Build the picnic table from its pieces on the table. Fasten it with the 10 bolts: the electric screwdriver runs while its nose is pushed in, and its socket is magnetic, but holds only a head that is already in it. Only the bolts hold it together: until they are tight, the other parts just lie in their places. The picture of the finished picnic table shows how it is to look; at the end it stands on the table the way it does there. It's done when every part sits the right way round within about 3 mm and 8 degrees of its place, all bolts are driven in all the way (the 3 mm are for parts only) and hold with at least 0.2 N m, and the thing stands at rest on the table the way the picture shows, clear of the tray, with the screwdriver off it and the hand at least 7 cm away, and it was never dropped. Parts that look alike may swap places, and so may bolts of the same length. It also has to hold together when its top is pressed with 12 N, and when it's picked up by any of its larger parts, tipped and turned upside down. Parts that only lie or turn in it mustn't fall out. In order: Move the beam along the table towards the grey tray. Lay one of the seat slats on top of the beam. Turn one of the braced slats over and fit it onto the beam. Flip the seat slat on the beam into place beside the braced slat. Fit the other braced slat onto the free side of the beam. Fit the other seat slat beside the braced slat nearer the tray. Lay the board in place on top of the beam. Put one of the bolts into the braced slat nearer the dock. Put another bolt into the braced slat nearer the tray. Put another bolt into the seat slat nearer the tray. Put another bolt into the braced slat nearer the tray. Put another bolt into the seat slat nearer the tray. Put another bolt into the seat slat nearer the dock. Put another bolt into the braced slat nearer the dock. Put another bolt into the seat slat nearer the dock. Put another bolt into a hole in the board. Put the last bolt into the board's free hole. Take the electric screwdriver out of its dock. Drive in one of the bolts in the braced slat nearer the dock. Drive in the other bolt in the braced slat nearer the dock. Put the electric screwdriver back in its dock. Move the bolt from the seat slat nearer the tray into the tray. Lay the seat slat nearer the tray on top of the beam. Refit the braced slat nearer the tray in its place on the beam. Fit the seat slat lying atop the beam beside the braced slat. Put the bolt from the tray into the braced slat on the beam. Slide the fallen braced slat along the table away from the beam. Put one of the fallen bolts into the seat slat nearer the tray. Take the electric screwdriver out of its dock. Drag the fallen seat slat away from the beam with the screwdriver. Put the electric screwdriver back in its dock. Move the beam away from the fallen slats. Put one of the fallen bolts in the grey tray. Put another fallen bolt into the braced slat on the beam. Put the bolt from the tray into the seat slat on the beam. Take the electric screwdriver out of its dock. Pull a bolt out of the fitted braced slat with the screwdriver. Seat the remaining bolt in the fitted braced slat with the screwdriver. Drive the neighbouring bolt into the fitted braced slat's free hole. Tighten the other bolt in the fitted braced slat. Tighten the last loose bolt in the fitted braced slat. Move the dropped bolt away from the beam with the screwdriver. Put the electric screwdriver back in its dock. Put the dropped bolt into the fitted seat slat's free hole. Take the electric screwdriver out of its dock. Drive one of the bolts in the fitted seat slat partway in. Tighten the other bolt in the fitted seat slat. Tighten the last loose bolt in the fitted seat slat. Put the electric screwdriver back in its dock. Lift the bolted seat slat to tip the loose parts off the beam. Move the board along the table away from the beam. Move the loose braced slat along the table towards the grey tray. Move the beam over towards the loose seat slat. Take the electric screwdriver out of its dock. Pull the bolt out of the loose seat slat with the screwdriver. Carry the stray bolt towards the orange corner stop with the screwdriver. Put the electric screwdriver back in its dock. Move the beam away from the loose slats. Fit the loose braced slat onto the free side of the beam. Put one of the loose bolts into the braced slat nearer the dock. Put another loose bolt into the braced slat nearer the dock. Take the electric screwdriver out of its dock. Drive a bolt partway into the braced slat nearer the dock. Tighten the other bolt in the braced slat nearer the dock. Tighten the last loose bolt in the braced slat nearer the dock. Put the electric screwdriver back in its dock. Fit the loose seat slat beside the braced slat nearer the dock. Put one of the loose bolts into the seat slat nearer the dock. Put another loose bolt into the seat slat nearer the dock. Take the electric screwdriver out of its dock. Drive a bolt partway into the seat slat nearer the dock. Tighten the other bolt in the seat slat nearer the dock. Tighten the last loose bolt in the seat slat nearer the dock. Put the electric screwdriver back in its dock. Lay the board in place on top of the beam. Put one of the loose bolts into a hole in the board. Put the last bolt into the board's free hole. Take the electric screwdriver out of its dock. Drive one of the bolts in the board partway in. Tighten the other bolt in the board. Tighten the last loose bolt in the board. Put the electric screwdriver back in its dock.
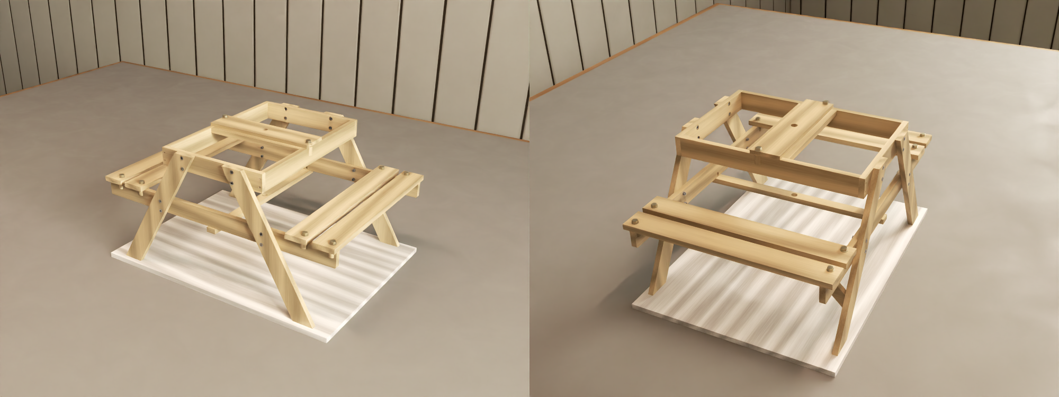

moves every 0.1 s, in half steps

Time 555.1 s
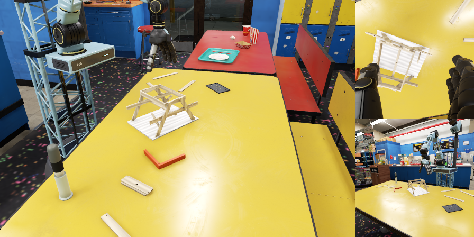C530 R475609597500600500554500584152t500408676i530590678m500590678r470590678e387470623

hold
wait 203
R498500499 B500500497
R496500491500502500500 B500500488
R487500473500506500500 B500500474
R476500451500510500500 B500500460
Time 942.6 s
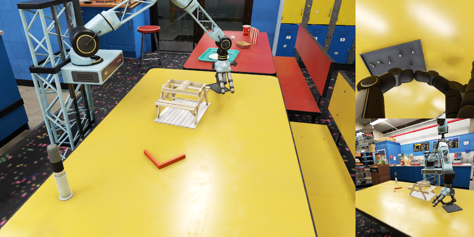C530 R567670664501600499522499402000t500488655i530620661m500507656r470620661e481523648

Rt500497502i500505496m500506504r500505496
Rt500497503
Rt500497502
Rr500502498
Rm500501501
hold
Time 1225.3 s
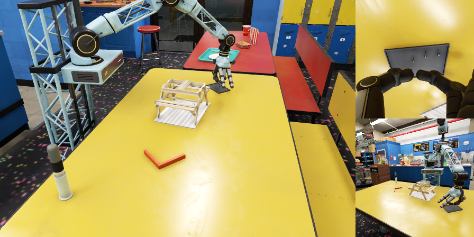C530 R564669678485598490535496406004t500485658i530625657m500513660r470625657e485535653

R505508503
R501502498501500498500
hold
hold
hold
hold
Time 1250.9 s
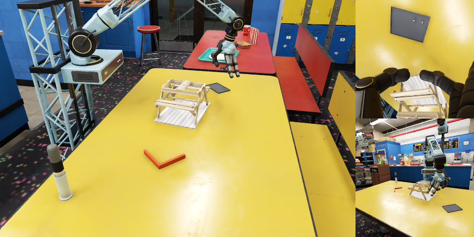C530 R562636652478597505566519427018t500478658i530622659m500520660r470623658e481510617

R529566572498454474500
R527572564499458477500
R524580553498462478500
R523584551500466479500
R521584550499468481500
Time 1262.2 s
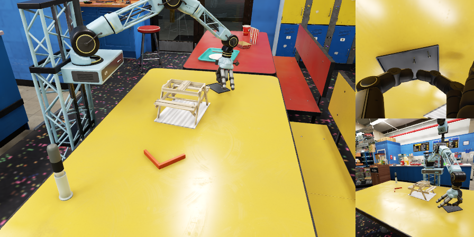C530 R568670674485598492525496403005t500485658i530622659m500513660r470625657e488536648

hold
R500500500
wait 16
R500502500
R504512500500496500500
R506522501501494498500
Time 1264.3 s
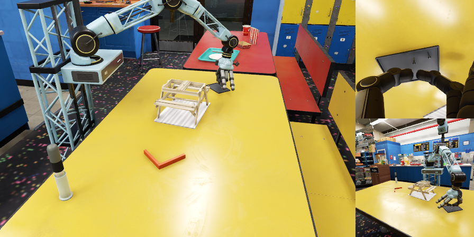C530 R568671674485599492526496404005t500485658i530622659m500513660r470625657e488538648

R508530502501494498500
R505528503501494498500
R502522501
R498512499
R498504499
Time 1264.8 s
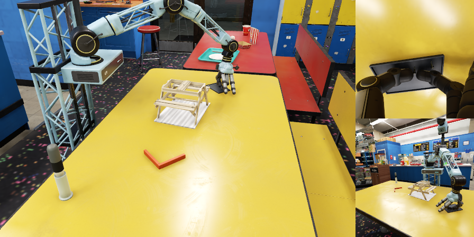C530 R569677674486599492530496405005t500485658i530622659m500513660r470625657e490542649

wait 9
R500498500
Rt500499501
hold
hold
hold
Rt500500499
hold
hold
hold
hold
hold
hold
Rt500501500i500502498m500498500
Rt500504500m500495500
hold
Rt500504500m500495500
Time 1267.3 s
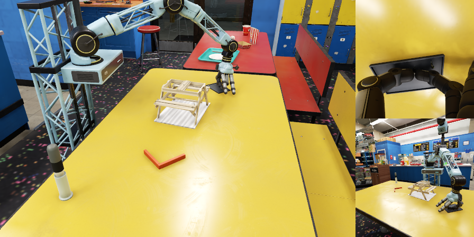C530 R569677674486599492530496405000t500487658i530621660m500510660r470625657e490542649

Rt500499500m500499500r500499501
R498498499i500502498m500499499r500497503
R498492499t500500499i500501499r500496503
R500484500m500499499
R501478498
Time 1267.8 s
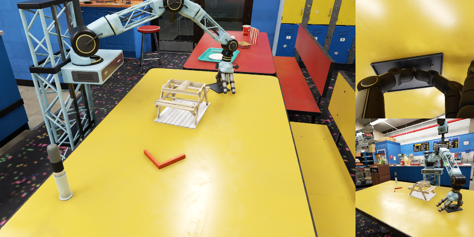C530 R569675674486599492530496405000t500486658i530620661m500509660r470621660e489540649

R500478500t500501500i500502498r500499501
R498482499
R498490499i500502498
Rr500499501
hold
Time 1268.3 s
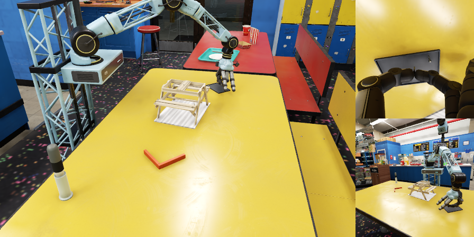C530 R569672674486599492530496405000t500486658i530618663m500509660r470620661e488538648

hold
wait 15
R498496499499500502500t500502499i500503497m500497499r500498501
R496490495498498504500i500502498r500496503
R490480488495494504500i500501499r500494504
R481470476490490510500i500502499r500495504
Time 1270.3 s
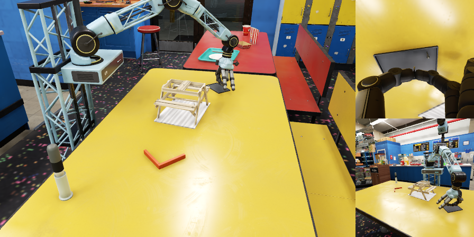C530 R568669672484598489533494406000t500486658i530615665m500509660r470615664e488537648

R468464462484484517500r500495503
R456464447479478523500i500502498r500497502
R447462438474476527500
R445460437473474529500i500498501r500499501
R445460437473474529500i500496503
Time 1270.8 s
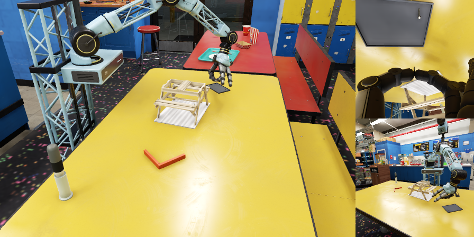C530 R555658657469588465554486417000t500487658i530616664m500509660r470611667e485533651

R445460434472474531500i500495504
R446460432472474531500i500495503
R447460433472472531500i500498501e488490514
R447458433473472529500
R447460433471474528500i500500499
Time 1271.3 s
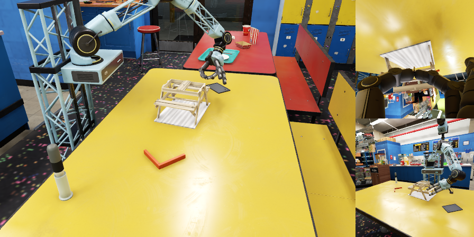C530 R540647638461567437576485437000t500487658i530611667m500509660r470611668e481528654

R446462432471474530500i500499500
R445462434471474530500
R443460433471474528500
R441462437473472529500
R443464438473472529500
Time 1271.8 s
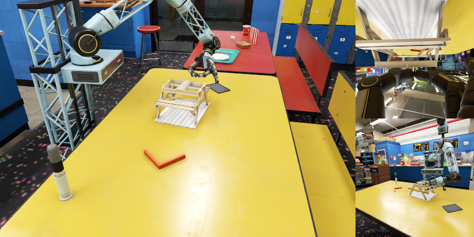C530 R525636620466540415592495460000t500487658i530610667m500509660r470610668e475522660

R445466437473474529500e481486515
R451472440474478527500
R458480451480480521500
R469492465485486515500
R482506479491492509500
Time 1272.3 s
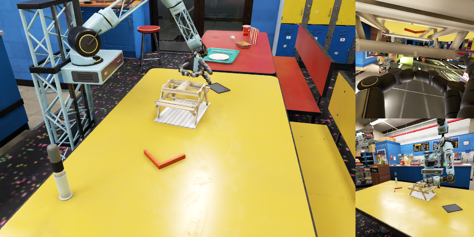C530 R514630608476519405597506476000t500487658i530610667m500509660r470610668e470519663

R492516489495496504500
R497514496
R498508499
hold
hold
hold
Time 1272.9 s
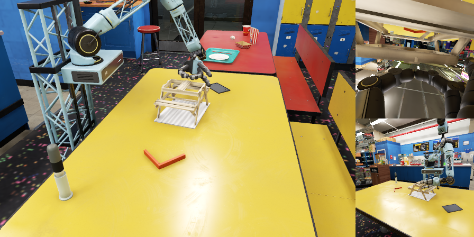C530 R514633606477517404597507478000t500487658i530610667m500509660r470610668e471522665

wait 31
R501502498
R501506498
R501508498
R500506500
R500504500
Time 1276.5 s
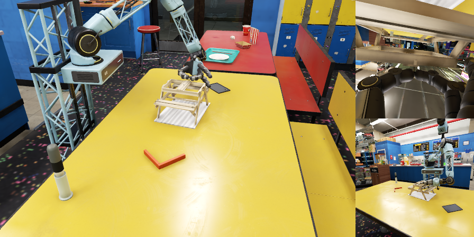C530 R514634606477516404597507478000t500487658i530610667m500509660r470610668e472523665

hold
hold
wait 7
R500502500
R500504500
hold
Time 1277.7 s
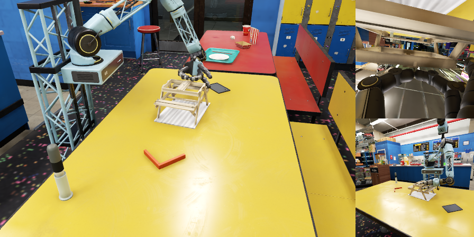C530 R514635606477517404597507478000t500487658i530610667m500509660r470610668e472523665

Rt500502499
hold
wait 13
Rm500498499
Rt500501500m500499500
Rt500499500m500501500
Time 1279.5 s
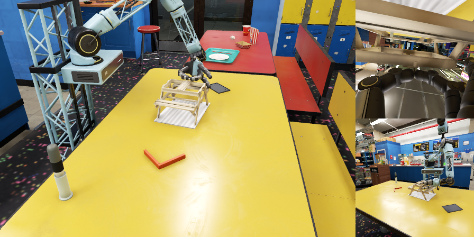C530 R514635606477517404597507478000t500487658i530610667m500509660r470610668e472523665

hold
Rt500498500m500502500
Rt500498500i500505497m500504500r500505497
Rt500499500i500509494m500503500r500509494
Ri500509493r500510492
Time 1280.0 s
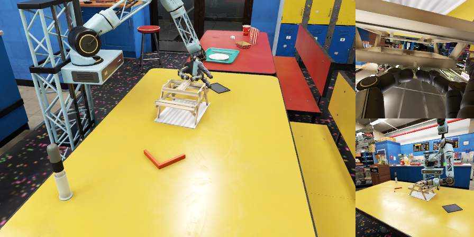C530 R514635606477517404597507478003t500485658i530612666m500512660r470614666e472523665

Ri500509493r500508494
Ri500507495r500505496
Ri500504497
Ri500502499r500504496
hold
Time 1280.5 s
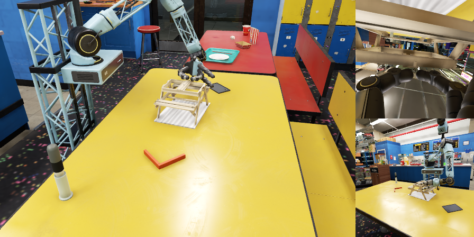C530 R514635606477517404597507478004t500485658i530624658m500513660r470623658e472523665

hold
hold
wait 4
R501498498
R500492500
R499484502
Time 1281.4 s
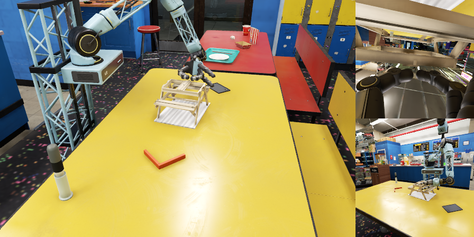C530 R514634606477517404597507478004t500485658i530625657m500513660r470624657e472523665

R499482506
R504484514501502498500
R513486523505504496500
R526492532511506492500
R541506542519512485500
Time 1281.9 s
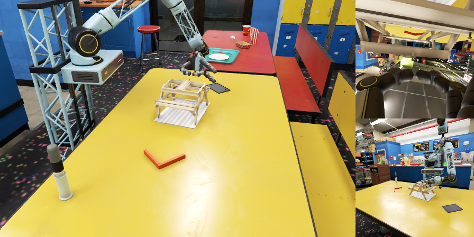C530 R518631613475523406597504475004t500485658i530625657m500513660r470624657e470520664

R554520552524516481500
R560530557527516478500
R562536558531516476500
R563538556531518476500
R564540555531518476500
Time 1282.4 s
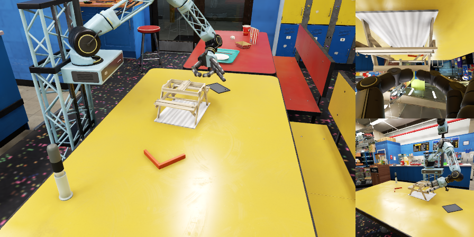C530 R534640628468552421591493459004t500485658i530625657m500513660r470624657e476523659

R566542556532518474500
R565540553532518474500
R562540554532518474500
R560540557532518474500
R562538558532518474500
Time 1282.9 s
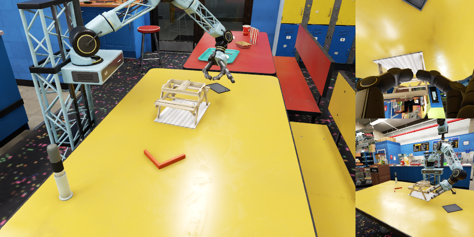C530 R551651645472578444580487442004t500485658i530625657m500513660r470624657e482529654

R564538555532518474500
R564538555534516475500
R562538554534516475500
R559540552532518474500
R554542547528518477500
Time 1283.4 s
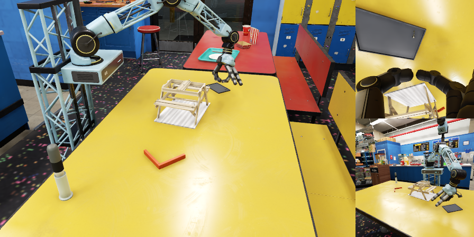C530 R568662660484595472567490426004t500485658i530625657m500513660r470624657e487534648

R547540539524514481500
R536536531519508485500
R521528516512506490500
R508518506506504494500
R503508504
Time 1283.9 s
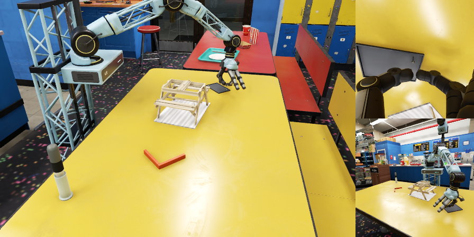C530 R575669666491598483561492421004t500485658i530625657m500513660r470624657e490538645

hold
hold
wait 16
R500502500
R502512501
R504520505503500499500
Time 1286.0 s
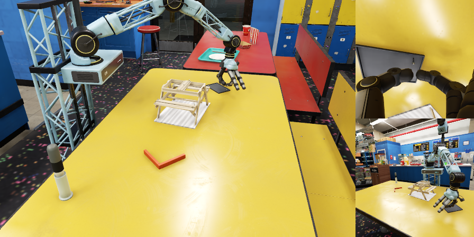C530 R575670666491598484561492421004t500485658i530625657m500513660r470624657e490539645

R504528505
R502530501
R500526500
R500514500
hold
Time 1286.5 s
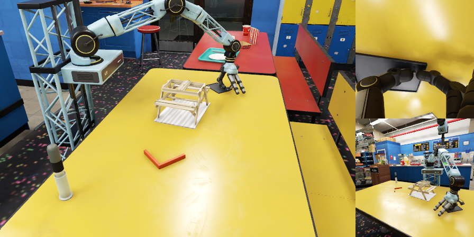C530 R576677667492598485561493421004t500485658i530625657m500513660r470624657e491544646

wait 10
R500500500
hold
hold
R500502500
hold
hold
R500500500
hold
hold
hold
hold
hold
R499498502
hold
R500500500
hold
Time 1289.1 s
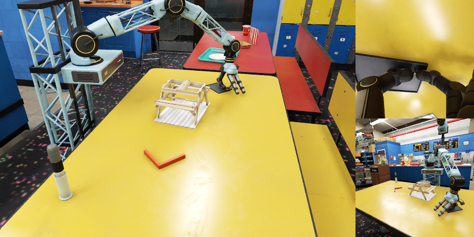C530 R576677667492598485561493421004t500485658i530625657m500513660r470624657e491544646

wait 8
Rt500503500m500497500
Rt500505500m500495500
Rm500495500
Rt500500499m500499500
Ri500498501m500499499r500498502
R500498500i500497502r500497503
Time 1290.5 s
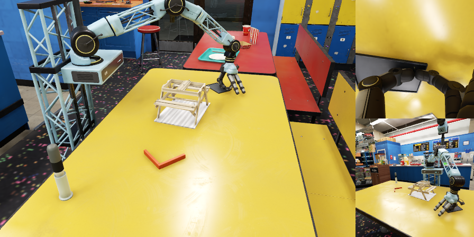C530 R576677667492598485561493421000t500487658i530624658m500510660r470624657e491544646

R500490500i500497503r500496503
R500482500t500501500i500498502r500497503
R500478500r500498502
R500478500
R500482500i500499501r500500499
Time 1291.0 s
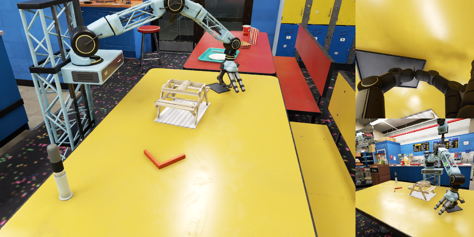C530 R576673667492598485561493421000t500487658i530620661m500510660r470621661e490541645

Rr500501499
Rr500501499
R500500500r500499501
hold
Ri500501499
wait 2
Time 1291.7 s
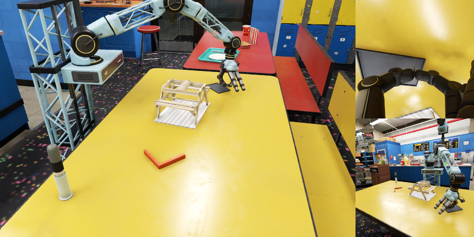C530 R576672667492598485561493421000t500487658i530620661m500510660r470620661e490540645

Ri500499500
Ri500499501
hold
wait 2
Ri500500499
Ri500501499
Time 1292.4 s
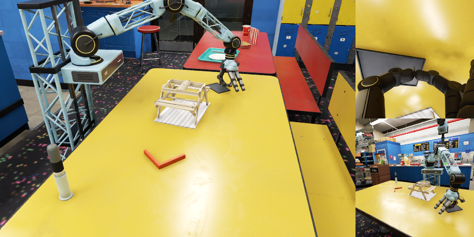C530 R576672667492598485561493421000t500487658i530619662m500510660r470620661e490540645

Ri500500499
hold
Ri500499501
hold
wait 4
R499498497t500501499m500498499r500499501
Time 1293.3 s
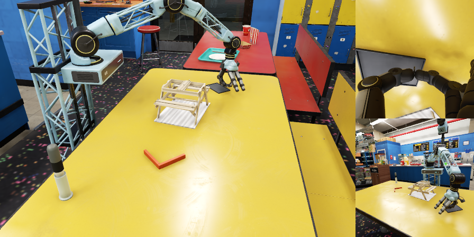C530 R576672667492598485561493421000t500487658i530619662m500510660r470620661e490540645

R497490496t500502499i500497502r500497502
R495478493501504503500i500495504r500496503
R487458482502512508500i500494504m500497499r500496503e499474472
R479442471503518511500i500495503r500495503
R473430458506526514500i500496502
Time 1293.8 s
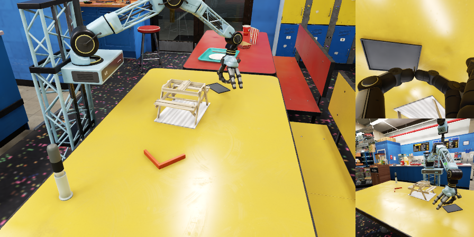C530 R572662662485598488553497415000t500487658i530612667m500510660r470613666e489534641

R465424454506530519500i500498501r500496502
R463422451507534522500
R462420452508534523500i500500501r500499501
R461424450508534523500
R458428448508534523500
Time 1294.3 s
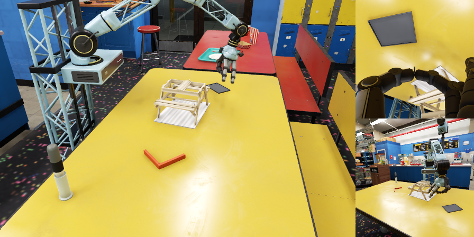C530 R563643651468595500527509404000t500487658i530612667m500510660r470611667e487521628

R456430447510536524500
R454430446510538524500
R452434441512540524500i500500499
R450436437513540527500
R447442433513540527500i500499500
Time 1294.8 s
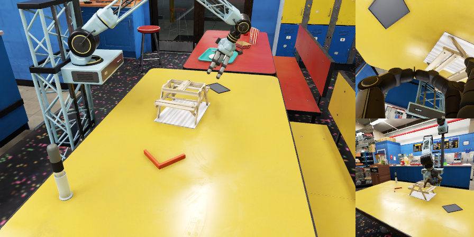C530 R548623635452584526485521403000t500487658i530610668m500510660r470610668e481509611

R446448432515542526500
R440454429517544527500
R439462424519546528500
R437472423519548528500i500501500
R435482422522550527500
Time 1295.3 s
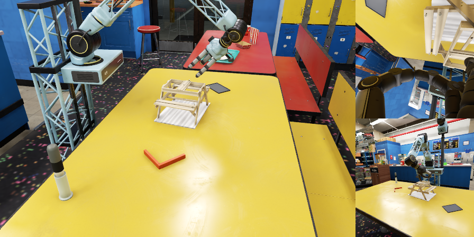C530 R534613619452568555446526420000t500487658i530610668m500510660r470610668e473499592

R432494420523550528500
R430506419524550527500
R431516422524550527500
R429524426525550525500
R432534427526548523500
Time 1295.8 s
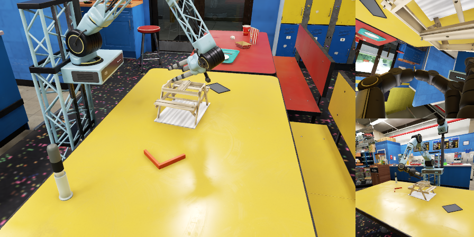C530 R514616597476540588409521465000t500487658i530611668m500510660r470610668e466497571

R434540428525546520500
R437544432525542518500
R438546437524540515500
R449544448520534513500
R462540461515524510500
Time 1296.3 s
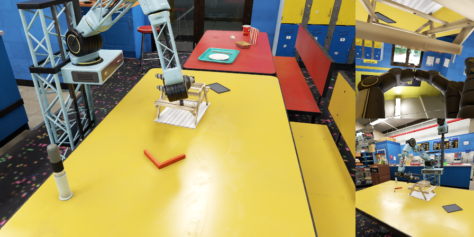C530 R499627581506518598401510504000t500487658i530611668m500509660r470610668e463507548

R478536477508514506500
R490530490503506504500
R495518497
R497510501
R500506500
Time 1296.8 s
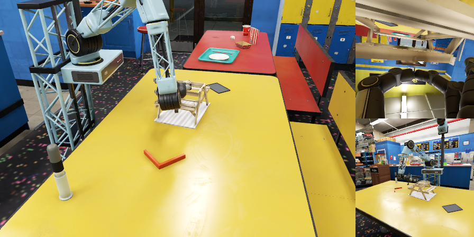C530 R497632579510516598401508509000t500487658i530611668m500509660r470610668e464513542

hold
hold
hold
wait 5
R500498500500502500500
hold
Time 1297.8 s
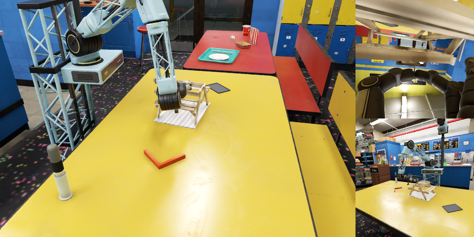C530 R497632579511516598401508510000t500487658i530611668m500509660r470610668e464513542

hold
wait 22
R502502501
R504504502
R504506502
R502506501
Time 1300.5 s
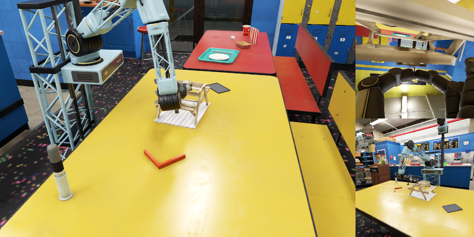C530 R498633579511516598401507510000t500487658i530611668m500509660r470610668e464513542

R500504500
R500502500
hold
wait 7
R500502500
R500504500
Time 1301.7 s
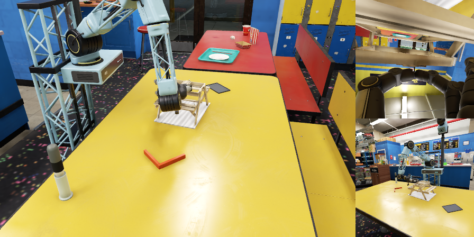C530 R498634579511516598401508510000t500487658i530611668m500509660r470610668e465514542

R500504500
Rm500497498
Rt500502499
hold
hold
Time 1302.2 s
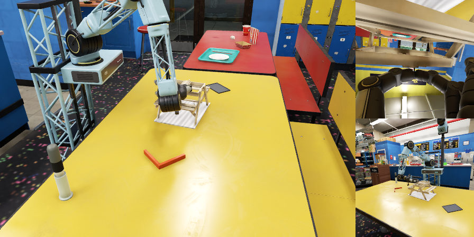C530 R498635579511516598401508510000t500487658i530611668m500509660r470610668e465514542

hold
hold
R500502500
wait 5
Re492500489
hold
